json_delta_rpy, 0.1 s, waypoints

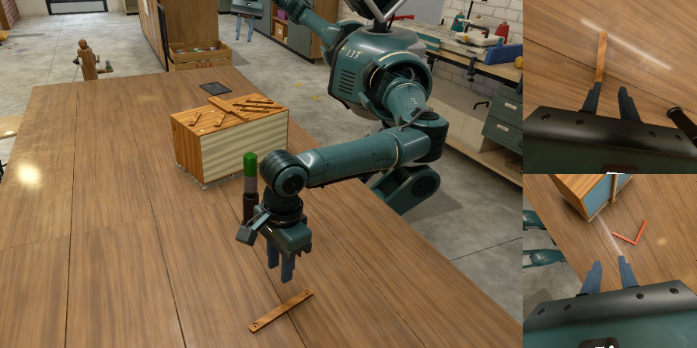R 414 -262 1061, 18 39 -90, 98 -7 17, 30. L 413 637 845, 0 0 -100, 45 -89 0, 31. Base. Camera 504 1141 1373, -9 -84 -53, -99 11 0

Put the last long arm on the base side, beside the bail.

{"right": {"position": {"x": -0.5, "y": 0.5, "z": -0.3}, "rotation": {"roll": 0.1, "pitch": -0.1, "yaw": 0.0}}, "left": {"position": {"x": -3.0, "y": 22.9, "z": -27.9}, "rotation": {"roll": 0.2, "pitch": -0.2, "yaw": 0.4}}, "base": {"forward": 0.0, "left": -0.3, "turn_left": 0.0}}
